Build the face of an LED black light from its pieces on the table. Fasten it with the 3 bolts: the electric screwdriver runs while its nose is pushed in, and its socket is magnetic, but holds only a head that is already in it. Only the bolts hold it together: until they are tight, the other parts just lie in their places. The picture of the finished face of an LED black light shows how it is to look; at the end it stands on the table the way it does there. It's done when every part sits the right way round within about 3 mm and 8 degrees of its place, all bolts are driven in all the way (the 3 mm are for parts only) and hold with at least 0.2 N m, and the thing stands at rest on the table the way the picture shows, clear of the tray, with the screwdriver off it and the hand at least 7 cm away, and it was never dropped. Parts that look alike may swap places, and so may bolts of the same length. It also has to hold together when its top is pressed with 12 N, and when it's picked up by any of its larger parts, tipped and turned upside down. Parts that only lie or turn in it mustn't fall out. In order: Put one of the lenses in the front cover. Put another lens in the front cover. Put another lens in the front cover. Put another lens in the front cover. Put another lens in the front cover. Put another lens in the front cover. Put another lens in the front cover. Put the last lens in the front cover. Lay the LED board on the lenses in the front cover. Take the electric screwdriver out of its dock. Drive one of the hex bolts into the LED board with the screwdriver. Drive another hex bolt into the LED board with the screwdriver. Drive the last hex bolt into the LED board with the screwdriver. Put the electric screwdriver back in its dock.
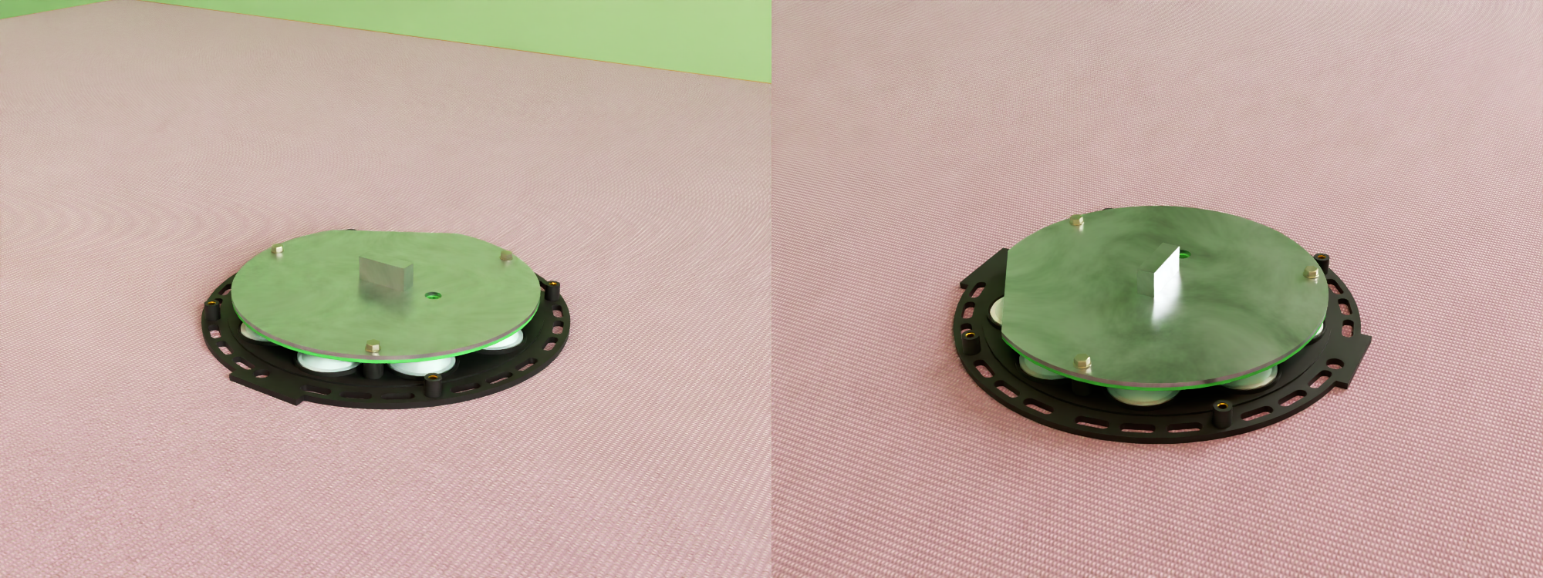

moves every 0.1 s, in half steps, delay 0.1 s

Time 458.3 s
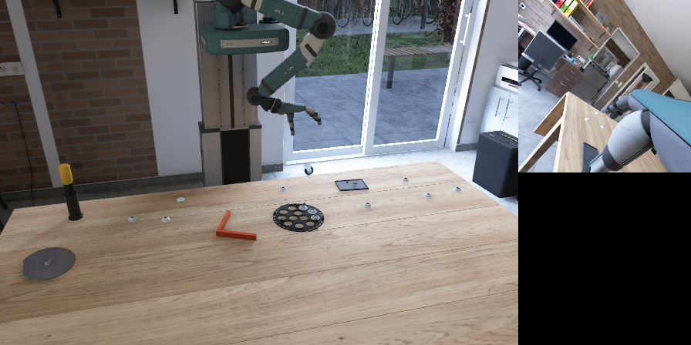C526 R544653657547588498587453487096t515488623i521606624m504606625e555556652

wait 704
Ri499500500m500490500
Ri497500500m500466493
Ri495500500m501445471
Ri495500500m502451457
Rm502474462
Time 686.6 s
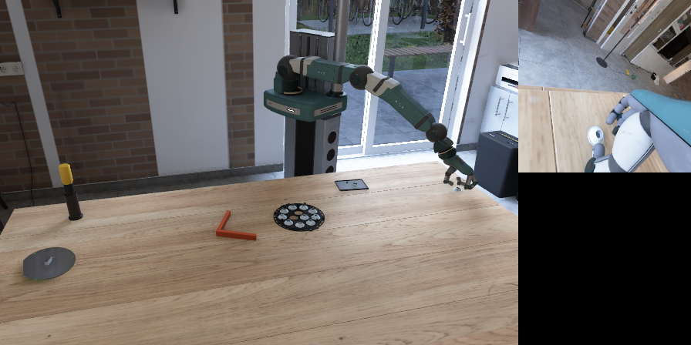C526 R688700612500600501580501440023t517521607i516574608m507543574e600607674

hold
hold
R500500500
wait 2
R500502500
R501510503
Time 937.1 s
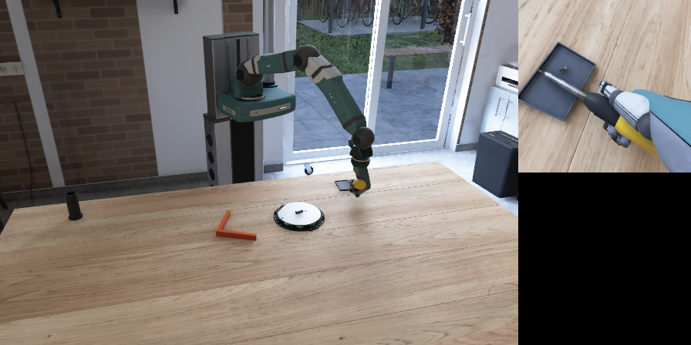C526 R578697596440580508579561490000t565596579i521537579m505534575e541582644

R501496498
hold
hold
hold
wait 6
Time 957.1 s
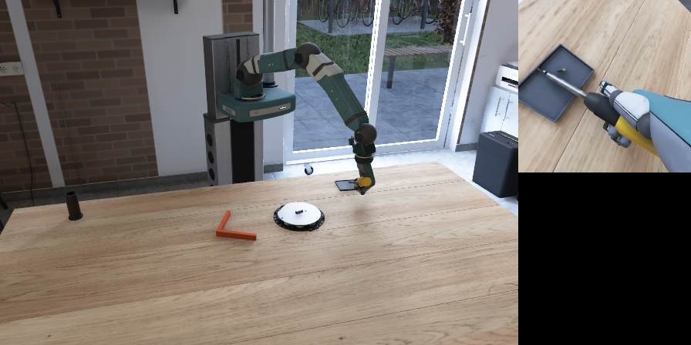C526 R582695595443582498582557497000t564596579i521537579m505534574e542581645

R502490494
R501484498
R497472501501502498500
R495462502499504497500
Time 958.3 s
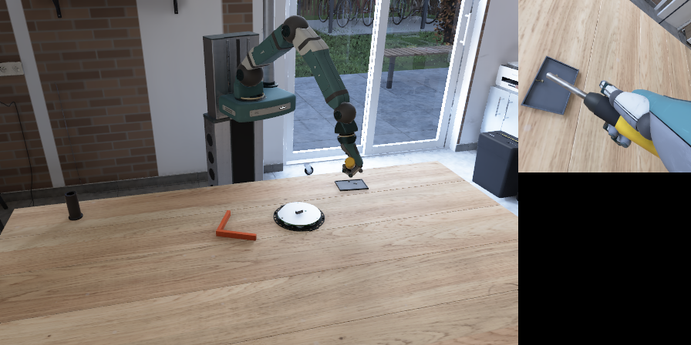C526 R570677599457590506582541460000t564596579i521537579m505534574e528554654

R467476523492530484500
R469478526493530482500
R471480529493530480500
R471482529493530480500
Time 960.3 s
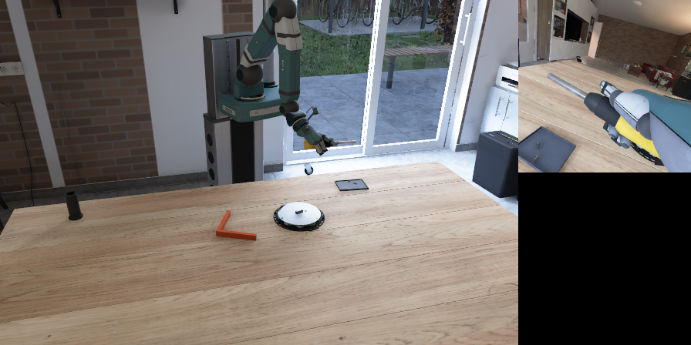C526 R561670622553584491513481403000t564596579i521536578m504533574e523547659

R520504515502510464500i501500490
R517500516502508464500m501504489
R518496519503508462500
R517492520505506463500m501504489
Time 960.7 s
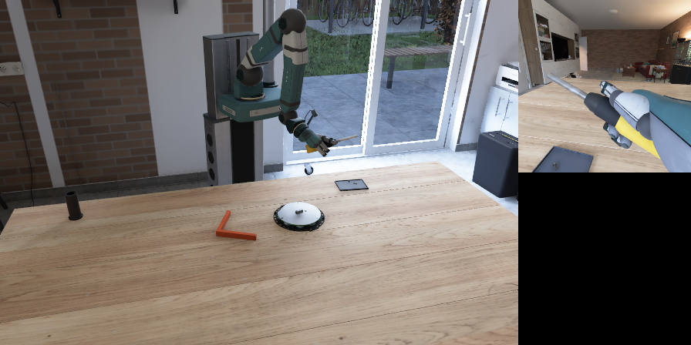C526 R566670625573567487500481402000t564597579i521536578m504533573e531556654

R520490519505504463500
R526490515505502463500
R533490510507500464500
R536490508507500464500
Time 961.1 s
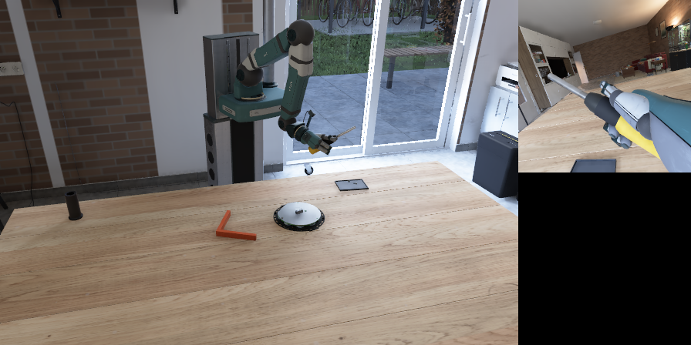C526 R571668628587548486493485401000t564597579i521535577m505533573e536563652

R534488508508498464500
R532488507507498468500
R526494505506496474500
R518502503505498483500
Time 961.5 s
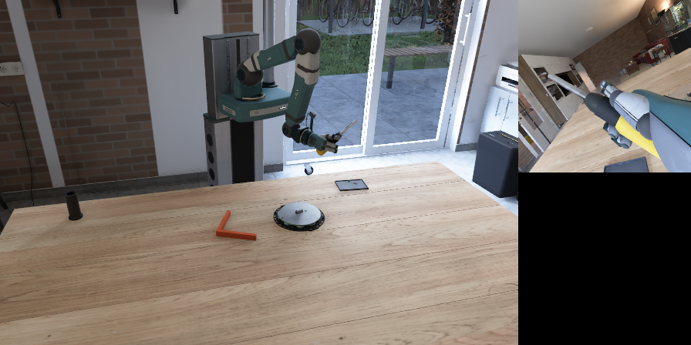C526 R579665630596524489490493401000t564597579i521535577m505532573e543570652

R510502502502498490500m501504489
R503502503
hold
R500498500i500501490
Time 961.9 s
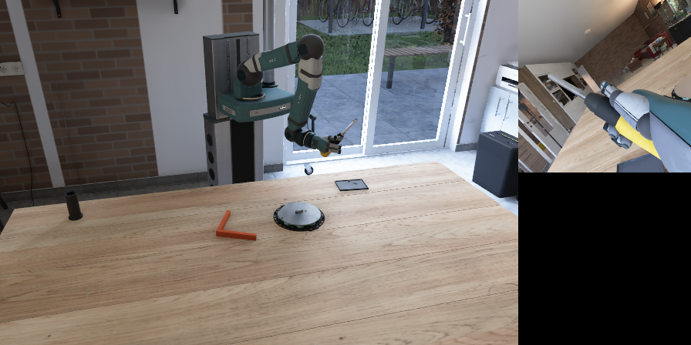C526 R582665630598516491491496400000t564597579i521535577m505532573e545575652

Rm500504489
hold
hold
Rm501504489
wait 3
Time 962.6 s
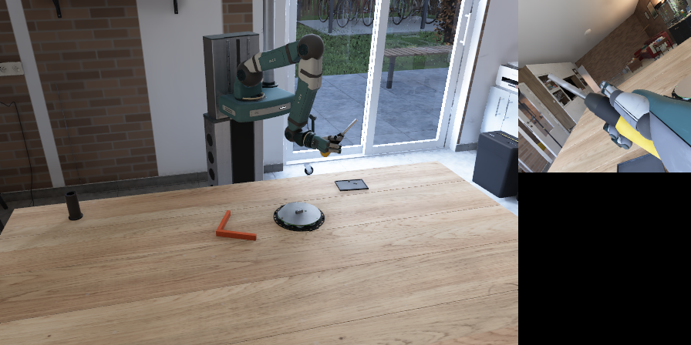C526 R582665630598516491491496400000t563597579i521535577m505532572e545574652

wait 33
R498500499
R492500499500502506500
R486502498496502514500
R477506497495502522500
R472510495494502530500
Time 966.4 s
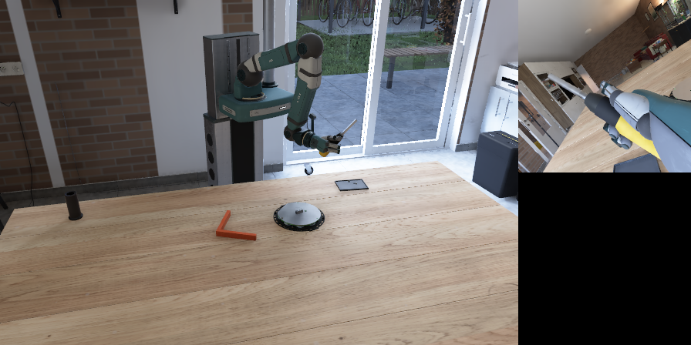C526 R580665630597520490491494401000t563597579i521535577m505532572e544573652

R468508493494502534500
R466508494493500536500
R467506495493500536500
R471506492495498537500
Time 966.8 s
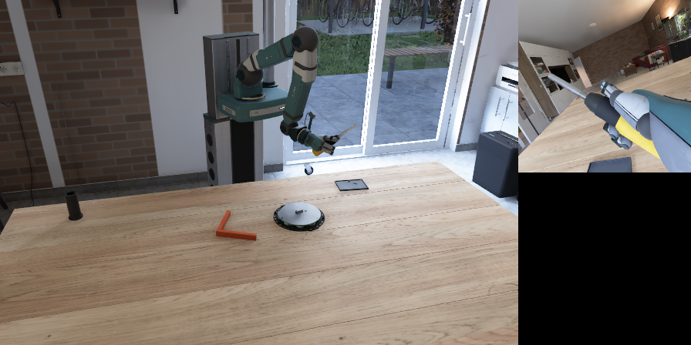C526 R572669629589545487492486401000t563597579i521535577m505532572e537564652

R475506487497496538500
R480506481497496538500i501501490m501504489
R482504481497494538500
R481498483498492536500
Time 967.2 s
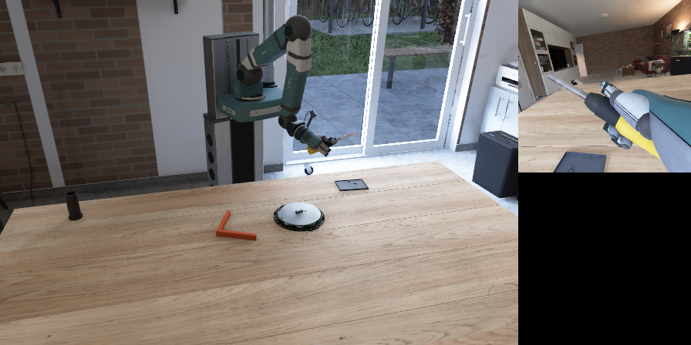C526 R567671626574567488500482402000t563597579i521535577m505531572e530555655

R478492484498492536500i500501490m500504489
R478490484500490537500
R476488490500488537500m500505489
R474484494500486535500m501505488
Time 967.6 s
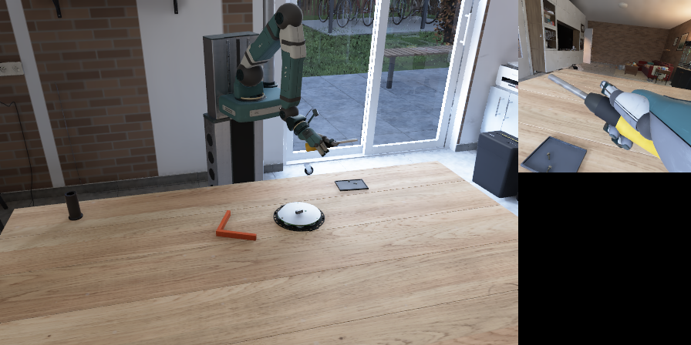C526 R562671623554583492512483402000t563597579i521534576m504531571e522545661

R478484495501484533500
R483486495503484534500
R489490489504482532500
R495492481504480532500
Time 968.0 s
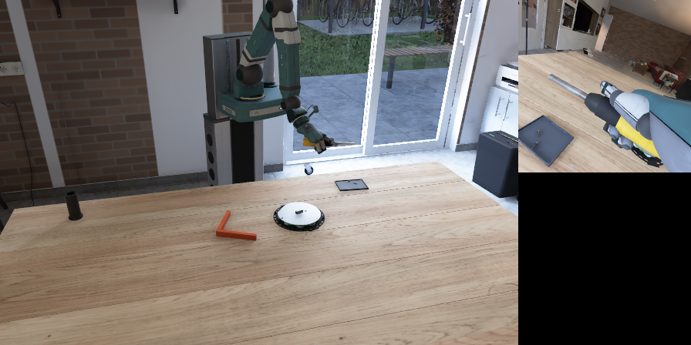C526 R557669622535593498526488404000t563597579i521534576m505531571e516539666

R501494477505480530500
R504494476505478528500
R506498474505478528500
R510500472506476526500
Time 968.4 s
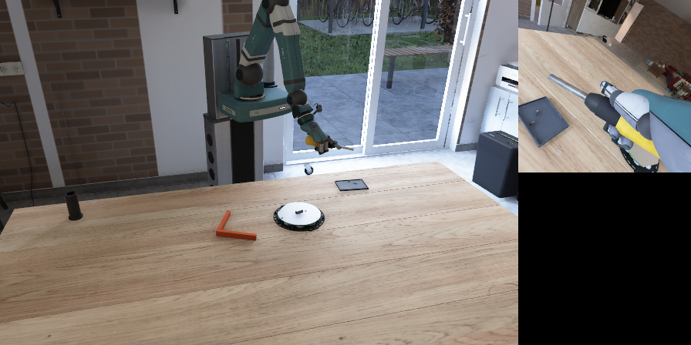C526 R556668618510599506544501410000t563597579i521534576m505531571e513537669

R514502471504476526500
R515502474505474524500
R518504473507474525500
R521506472508474523500
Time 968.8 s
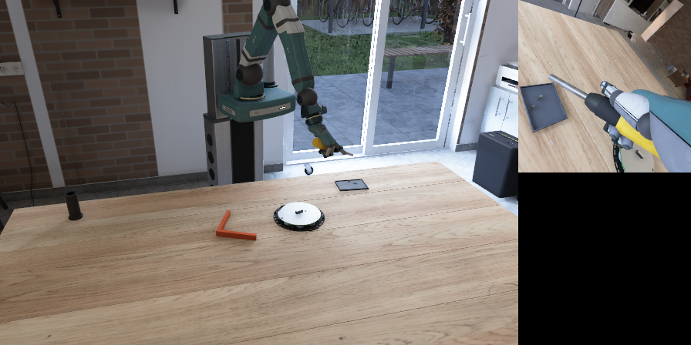C526 R558669612492599510558513419000t563597579i521534576m505531571e515538666

R523510471509472521500
R526512474509472521500
R528514475507472518500
R530516476507472518500
